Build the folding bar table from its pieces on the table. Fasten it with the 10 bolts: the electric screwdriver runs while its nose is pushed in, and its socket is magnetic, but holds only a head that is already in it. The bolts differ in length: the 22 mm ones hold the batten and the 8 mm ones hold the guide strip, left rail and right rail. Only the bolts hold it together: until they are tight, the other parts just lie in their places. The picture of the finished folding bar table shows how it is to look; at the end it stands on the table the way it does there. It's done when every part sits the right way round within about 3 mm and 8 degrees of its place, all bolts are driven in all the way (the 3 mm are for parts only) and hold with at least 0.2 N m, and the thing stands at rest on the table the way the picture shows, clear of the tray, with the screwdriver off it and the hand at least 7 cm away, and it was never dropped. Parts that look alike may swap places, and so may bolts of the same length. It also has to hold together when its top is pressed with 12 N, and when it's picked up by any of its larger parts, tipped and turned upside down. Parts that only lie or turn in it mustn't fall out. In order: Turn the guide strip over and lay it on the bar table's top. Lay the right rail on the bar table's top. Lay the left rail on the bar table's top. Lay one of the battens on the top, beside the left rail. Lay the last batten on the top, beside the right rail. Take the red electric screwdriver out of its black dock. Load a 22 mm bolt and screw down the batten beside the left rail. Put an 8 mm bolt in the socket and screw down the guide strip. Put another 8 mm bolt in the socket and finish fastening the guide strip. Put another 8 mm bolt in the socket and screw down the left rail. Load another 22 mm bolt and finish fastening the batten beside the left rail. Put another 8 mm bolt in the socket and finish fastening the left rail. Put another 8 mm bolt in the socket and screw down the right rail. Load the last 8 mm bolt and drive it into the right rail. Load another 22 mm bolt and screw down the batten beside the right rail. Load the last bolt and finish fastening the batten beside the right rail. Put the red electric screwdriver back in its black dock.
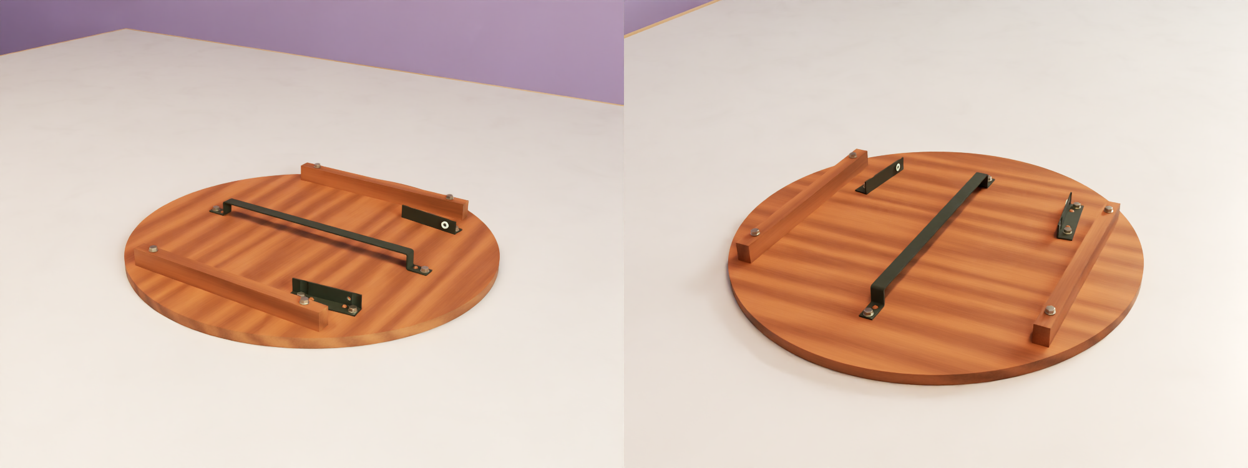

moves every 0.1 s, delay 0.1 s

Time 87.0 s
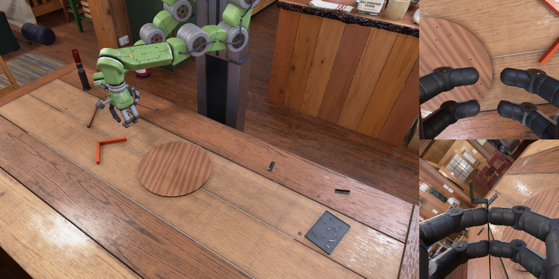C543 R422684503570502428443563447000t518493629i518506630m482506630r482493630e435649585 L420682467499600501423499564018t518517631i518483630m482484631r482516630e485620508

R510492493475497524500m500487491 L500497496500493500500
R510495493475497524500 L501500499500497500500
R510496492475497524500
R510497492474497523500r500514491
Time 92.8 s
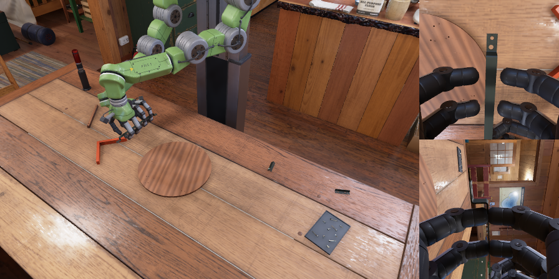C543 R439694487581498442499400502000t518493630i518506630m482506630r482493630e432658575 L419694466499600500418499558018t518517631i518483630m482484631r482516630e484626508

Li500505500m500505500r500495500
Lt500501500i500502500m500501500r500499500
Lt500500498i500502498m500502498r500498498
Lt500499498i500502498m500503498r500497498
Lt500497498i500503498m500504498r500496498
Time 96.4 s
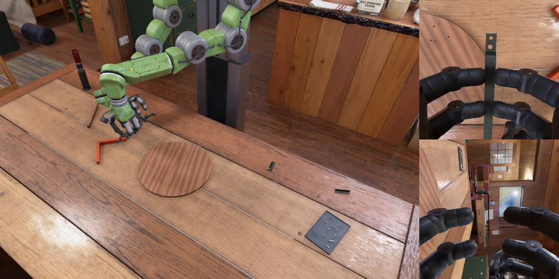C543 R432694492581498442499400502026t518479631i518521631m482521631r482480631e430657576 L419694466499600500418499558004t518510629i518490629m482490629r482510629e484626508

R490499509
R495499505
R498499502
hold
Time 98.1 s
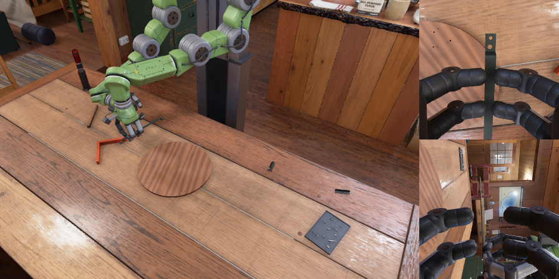C543 R427694495581498442499400502026t518479631i518521631m482521631r482480631e427657576 L425698466498600500436499577004t518510629i518490629m482490629r482510629e489630509

Re499499499 L527520502500535500500
L528521501500537500500
L527519501500537500500m500502500
L528521503500537499500
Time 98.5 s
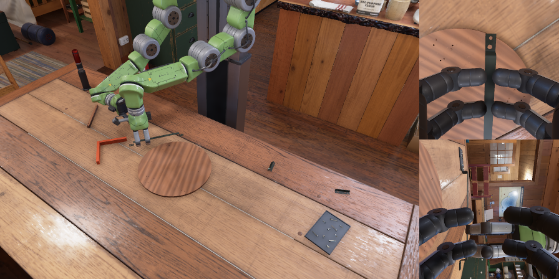C543 R427694495581498442499400502026t518479631i518521631m482521631r482480631e427656576 L434705466498600500476499597004t518510629i518490629m482490629r482510629e495637512

L524518502500533500500
L520515502500527500500m500502499
L514511501500519500500
L510507501500513499500
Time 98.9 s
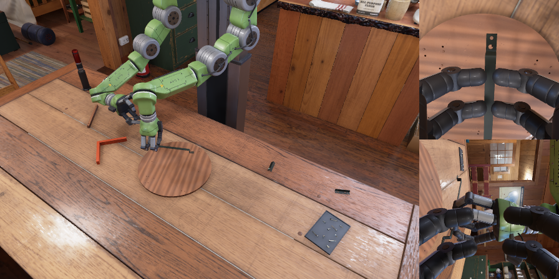C543 R427694495581498442499400502026t518479631i518521631m482521631r482480631e427657576 L444713466498600501520499598004t518510629i518490629m482490630r482510630e502643515

L506503501500507500500
L503501501500503500500
L501500501
hold
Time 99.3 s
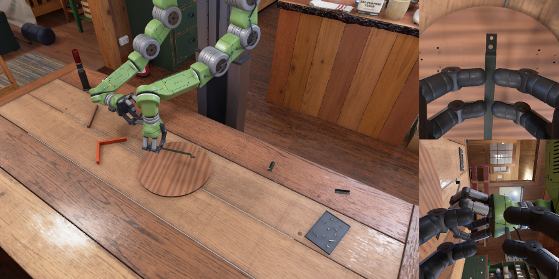C543 R427694495581498442499400502026t518479631i518521631m482521631r482480631e427657576 L445714467498600501529499596004t518510629i518490629m482490630r482510630e504644516

hold
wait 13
Lm500502498
hold
hold
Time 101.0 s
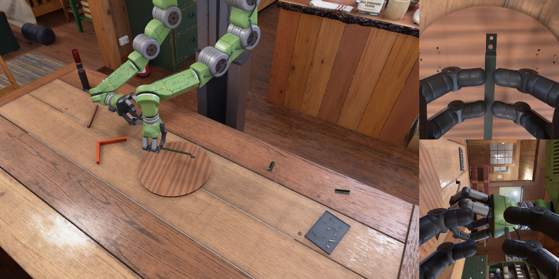C543 R427694495581498442499400502026t518479631i518521631m482521631r482480631e427657576 L445714467498600501529499596004t518510629i518490629m482490630r482510629e504644516

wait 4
Lm500502499
hold
hold
Li500502500
hold
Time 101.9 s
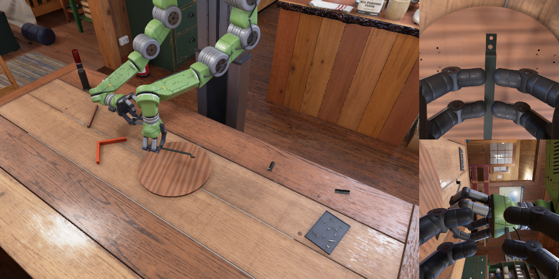C543 R427694495581498442499400502026t518479631i518521631m482521631r482480631e427657576 L445714467498600501529499596004t518510630i518490629m482490629r482510629e504644516

hold
hold
hold
Li500502499
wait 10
L501500500
L502503500
L503508499499500500500
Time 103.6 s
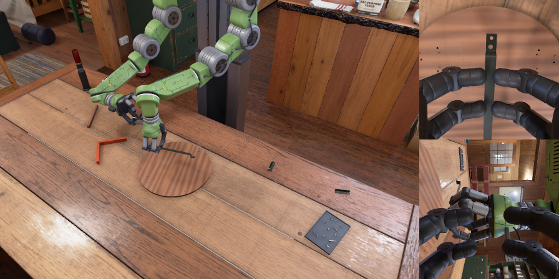C543 R427694495581498442499400502026t518479631i518521631m482521631r482480631e427657576 L445714466498600501529499596004t518510630i518490629m482490630r482510629e504645516

L504514499
L505519499498500500500
L507524499498499501500
L507525498498499501500
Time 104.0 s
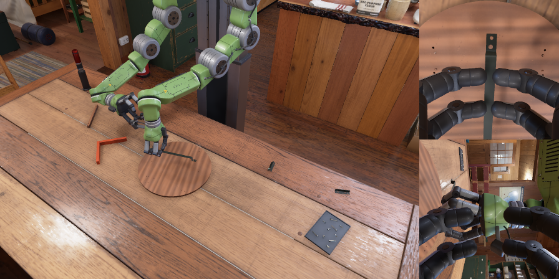C543 R427694495581498442499400502026t518479631i518521631m482521631r482480631e427657576 L447721466499600500529501596004t518510630i518490629m482490630r482510629e505647516

L507523498498500501500
L505518499498500501500
L504514500498500500500i500502498
L503508501
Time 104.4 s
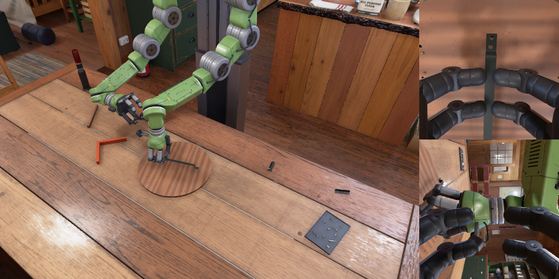C543 R427694495581499442499400502026t518479631i518521631m482521631r482480631e427657576 L449730465498600498528503596004t518510630i518490629m482490630r482510629e506650516

L502503501
Lt500500501
hold
Li500502499
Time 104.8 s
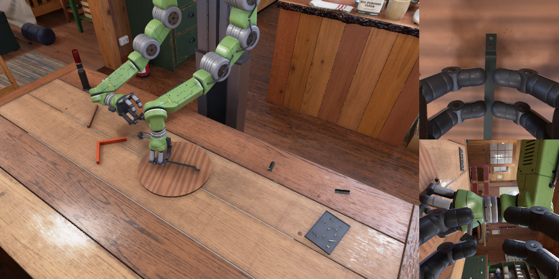C543 R427694495581498442499400502026t518479631i518521631m482521631r482480631e427657576 L450732465498600497528503596004t518510630i518490629m482490629r482510630e506651517

Lt500499500i500501500
hold
hold
hold
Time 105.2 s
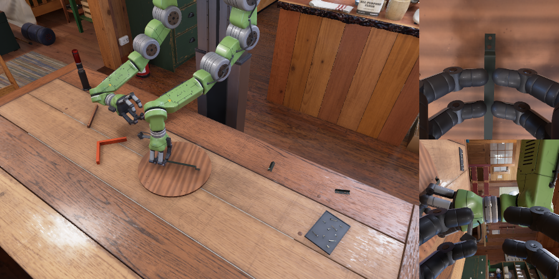C543 R427694495581498442499400502026t518479631i518521631m482521631r482480631e427657576 L450732465498600497528504596002t518510630i518491628m482490629r482510630e506651517

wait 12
L500501500501500500500
L500502500502501501500t500500499
L500502500503501501500
L500502500503501501500
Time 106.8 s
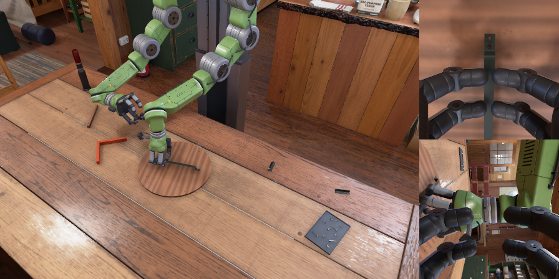C543 R427694495581498442499400502026t518479631i518521631m482521631r482480631e427657576 L449733465497600499529502596002t518510630i518491628m482490630r482510629e505651516

hold
Lr500498499
L501499501
hold
hold
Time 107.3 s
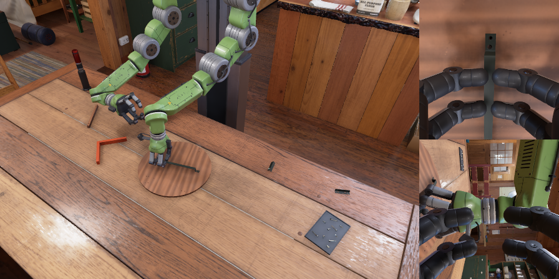C543 R427694495581498442499400502026t518479631i518521631m482521631r482480631e427657576 L449733465497600501529500596002t518510629i518491628m482490630r482510629e505650515

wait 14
L501500501499500500500
L502501501497500500500
L502501502497500501500
L501501502498500501500
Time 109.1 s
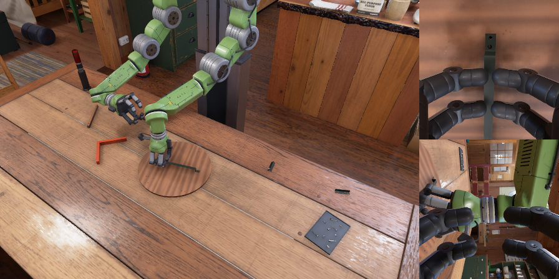C543 R427694495581498442499400502026t518479631i518521631m482521631r482480631e427657576 L450734465497600499529502596003t518510629i518491628m482490630r482510629e506651516

hold
L501501500
hold
hold
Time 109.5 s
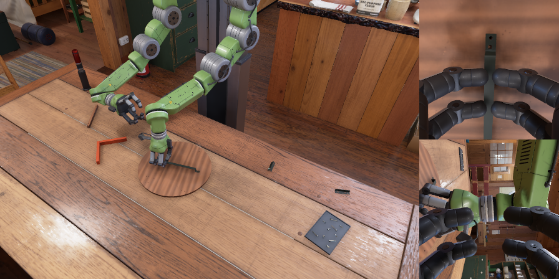C543 R427694495581498442499400502026t518479631i518521631m482521631r482480631e427657576 L449734465496600498529503596003t518510629i518491628m482490630r482510629e506651517

hold
L501499502
hold
L500500501
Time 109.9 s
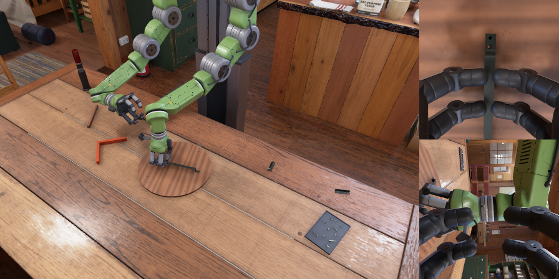C543 R427694495581498442499400502026t518479631i518521631m482521631r482480631e427657576 L449734465496600498529503596003t518510629i518491628m482490629r482510629e506651517

L500500500
hold
hold
L501500500
hold
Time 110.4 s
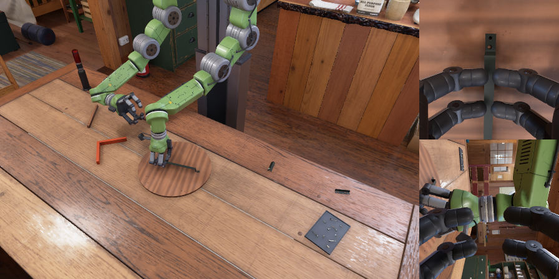C543 R427694495581498442499400502026t518479631i518521631m482521631r482480631e427657576 L449734465496600498529503596003t518510629i518491628m482490629r482510629e506651517

hold
L501500501
hold
hold
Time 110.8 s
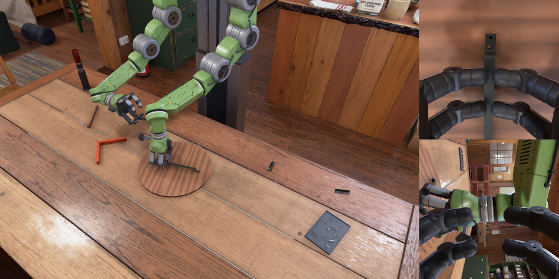C543 R427694495581498442499400502026t518479631i518521631m482521631r482480631e427657576 L449734465496600498529503596003t518510629i518491628m482490629r482510629e506651517

hold
hold
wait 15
Li500499501m500501500r500499500
Lt500502500i500497501m500498500r500502500
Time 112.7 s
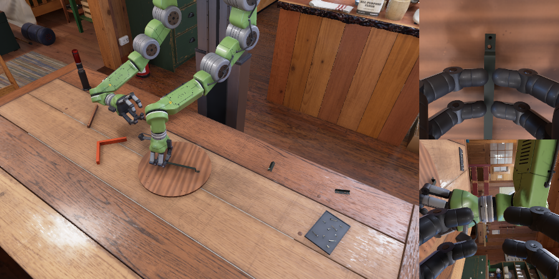C543 R427694495581498442499400502026t518479631i518521631m482521631r482480631e427657576 L449734465496600498529503596003t518510629i518491628m482490629r482510629e506651517

Lt500504501i500495502m500496501r500504501
Lt500504501i500495502m500496501r500505501
Li500495502m500496501
Li500495502m500497501
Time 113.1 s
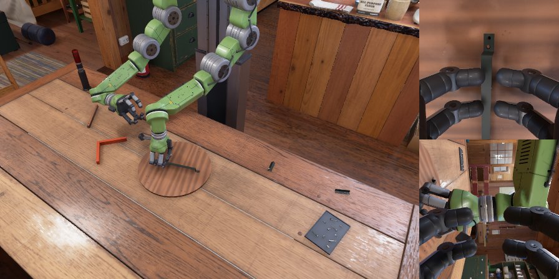C543 R427694495581498442499400502026t518479631i518521631m482521631r482480631e427657576 L449734465496600498529503596010t518514630i518487629m482486630r482514630e506651517

hold
Li500497502
Li500498502
hold
